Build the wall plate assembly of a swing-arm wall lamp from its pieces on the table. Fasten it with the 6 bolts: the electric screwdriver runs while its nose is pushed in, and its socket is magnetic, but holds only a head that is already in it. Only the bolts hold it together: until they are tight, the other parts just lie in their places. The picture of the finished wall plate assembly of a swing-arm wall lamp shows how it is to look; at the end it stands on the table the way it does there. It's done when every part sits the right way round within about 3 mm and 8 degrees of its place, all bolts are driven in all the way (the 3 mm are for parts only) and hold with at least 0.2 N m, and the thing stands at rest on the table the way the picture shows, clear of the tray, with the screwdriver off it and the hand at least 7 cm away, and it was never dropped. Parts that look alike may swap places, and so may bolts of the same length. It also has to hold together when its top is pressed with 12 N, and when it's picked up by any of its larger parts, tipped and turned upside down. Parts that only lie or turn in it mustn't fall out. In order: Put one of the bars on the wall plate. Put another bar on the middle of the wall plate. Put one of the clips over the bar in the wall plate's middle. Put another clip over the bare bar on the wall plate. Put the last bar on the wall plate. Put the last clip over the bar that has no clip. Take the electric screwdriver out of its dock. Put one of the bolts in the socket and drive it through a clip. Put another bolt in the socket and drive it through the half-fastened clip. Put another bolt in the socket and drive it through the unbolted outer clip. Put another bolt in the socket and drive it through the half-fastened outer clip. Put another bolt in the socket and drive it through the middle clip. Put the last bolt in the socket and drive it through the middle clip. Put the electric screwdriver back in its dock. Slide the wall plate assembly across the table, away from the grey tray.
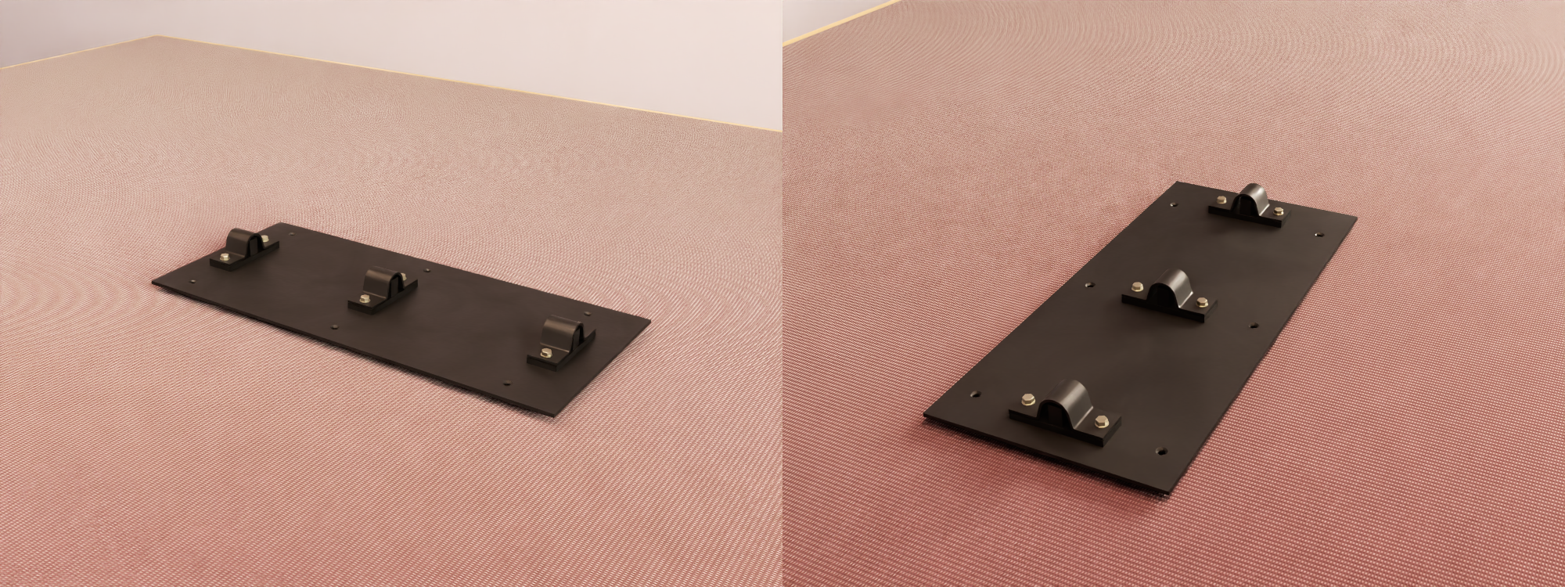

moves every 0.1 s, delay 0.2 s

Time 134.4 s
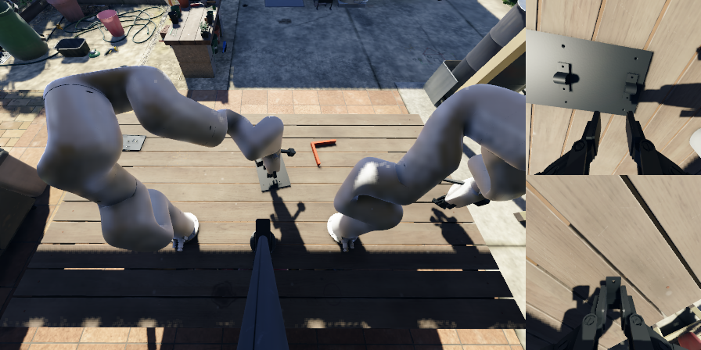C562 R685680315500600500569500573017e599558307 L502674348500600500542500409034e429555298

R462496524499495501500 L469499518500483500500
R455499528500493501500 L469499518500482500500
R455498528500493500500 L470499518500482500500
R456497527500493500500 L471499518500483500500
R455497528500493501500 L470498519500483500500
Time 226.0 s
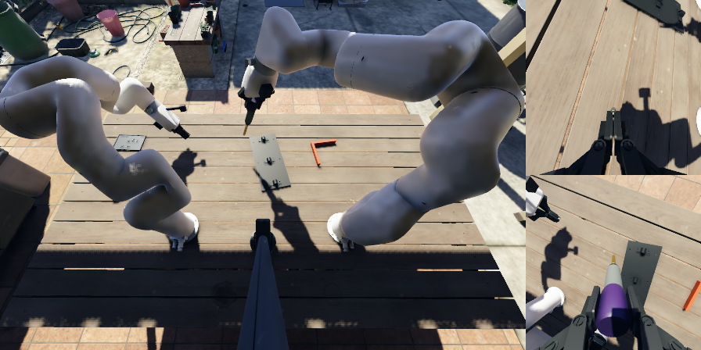C562 R490619385473596510590521539034e575554297 L411677397561576475513460409002e395568328

L555500499511514483500
L555500499512513483500
L554499501512512484500
L550498500511511485500
L549496499510509486500
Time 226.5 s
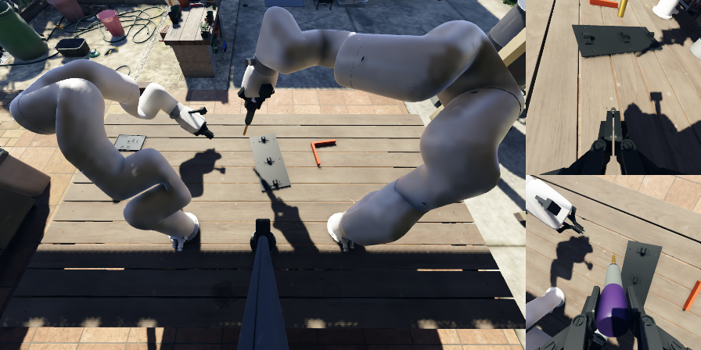C562 R490619385473596510590521539034e575554297 L441676397575560471478482404002e395571333

L543495497509506489500
L538495493506504493500
L532493493503502497500
L528492491
L522493492
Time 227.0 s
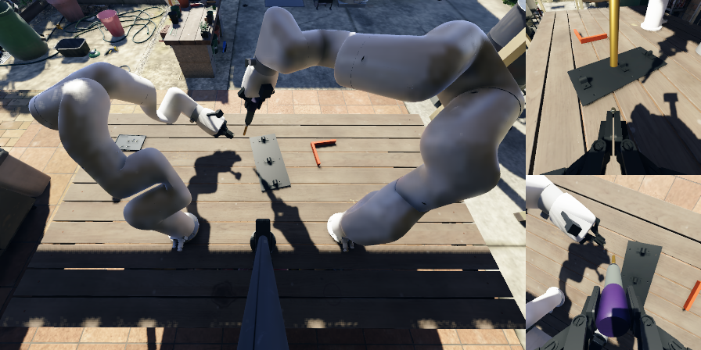C562 R490619385473596510590521539034e575554297 L464674395581550469465499406002e397572335

L516495493
L509497497500499499500
L506498498
hold
hold
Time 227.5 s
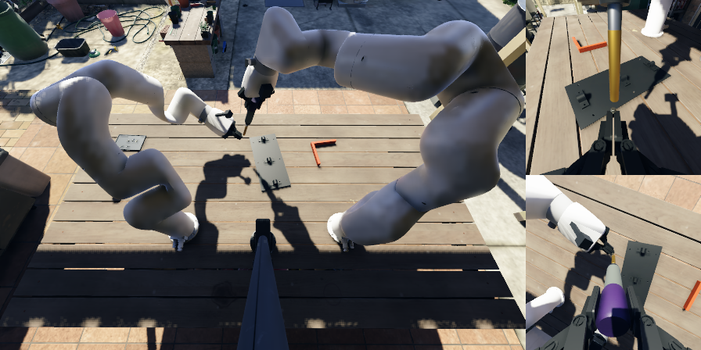C562 R490619385473596510590521539034e575554297 L472671392581550470466499406002e400570333

hold
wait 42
L501499499
L502497499
L503495498
L502494498
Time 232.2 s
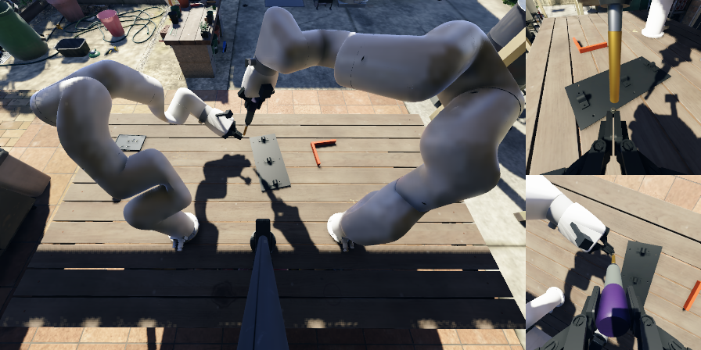C562 R490619385473596510590521539034e575554297 L473671391582549470466499406002e400569333

L502495499
L501497500
L501498500
hold
L501499500
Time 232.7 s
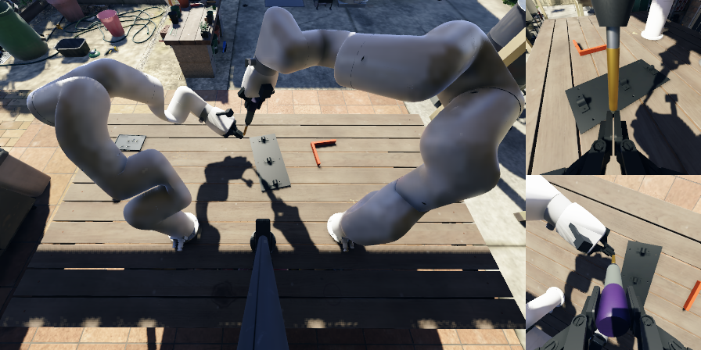C562 R490619385473596510590521539034e575554297 L473668391581550470466499406002e401568332

hold
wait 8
R499500500501499501500
R499500500502495500500
R500500500503490499500
R500500500504485499500
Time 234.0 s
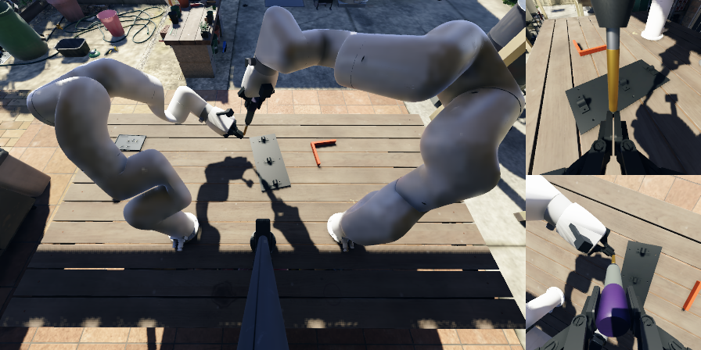C562 R490619385473596510588521542034e575554297 L474668391581550470466499406002e401568331

R500500500505483499500
R499500500505483498500
R499500500505483498500
R500501500505483499500
R500500500505483499500
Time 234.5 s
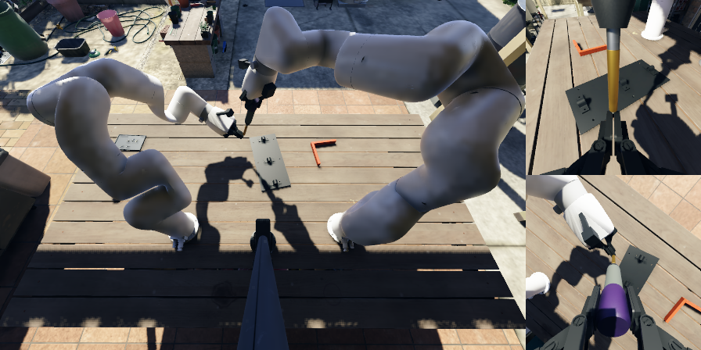C562 R490619385473596510574514566034e575554297 L474668391581550470466499406002e401568332

R500500500505482498500
R499500500505482498500
R500500500505483499500
R500500500505483499500
R500500500505483498500
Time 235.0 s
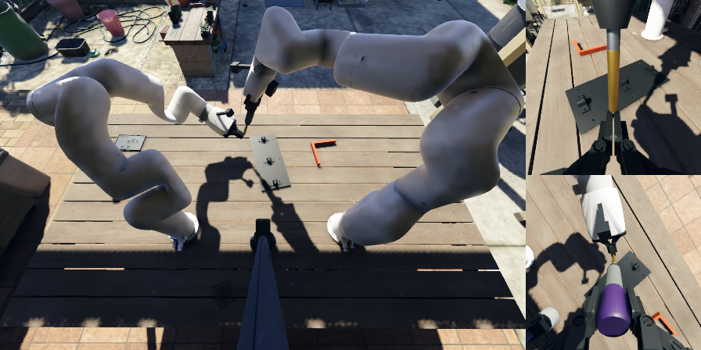C562 R490619385473596509548505588034e575554297 L474668391581550470466499406002e401568331

R500500500505482498500
R500499500505482498500
R500499500505483498500
R500499500506483498500
R500499500506483498500
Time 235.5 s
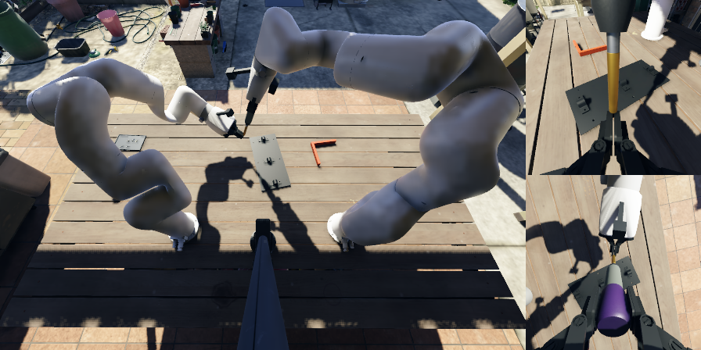C562 R490619385473596509516495599034e575554297 L474668391581550470466499406002e401568331

R500499501505483498500
R500499501505484499500
R500500500504488499500
L500500499
R500500501501498500500
